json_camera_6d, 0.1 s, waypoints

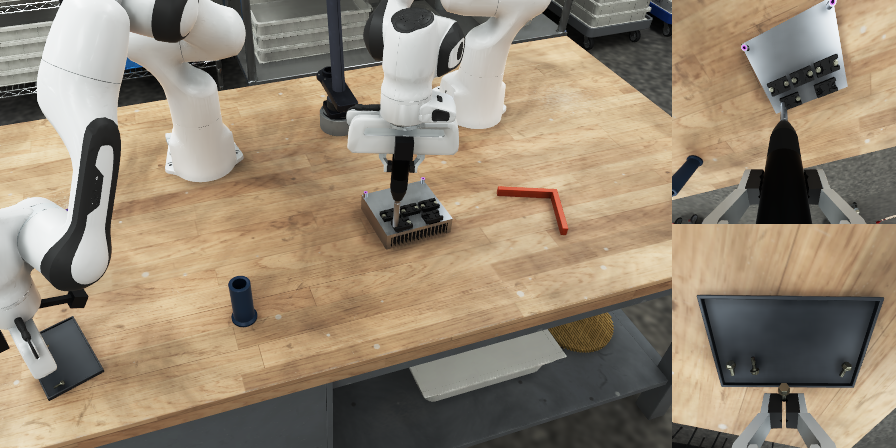R -510 212 1057, 0 74 68, 61 53 -58, 3. L 122 -110 1173, 0 78 63, 100 3 -3, 34. Camera 917, 0 -74 -68
{"right": {"position": [-0.510, 0.212, 1.057], "rotation": [0.790, -0.415, 0.452, 0.613, 0.533, -0.583], "gripper": 0.003}, "left": {"position": [0.122, -0.110, 1.173], "rotation": [0.042, -0.627, 0.778, 0.999, 0.028, -0.032], "gripper": 0.034}}

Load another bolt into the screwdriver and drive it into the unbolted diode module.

{"right": {"position": [-0.510, 0.211, 1.057], "rotation": [0.789, -0.415, 0.453, 0.614, 0.543, -0.573], "gripper": 0.005}, "left": {"position": [0.121, -0.108, 1.178], "rotation": [0.044, -0.642, 0.766, 0.999, 0.030, -0.032], "gripper": 0.000}}
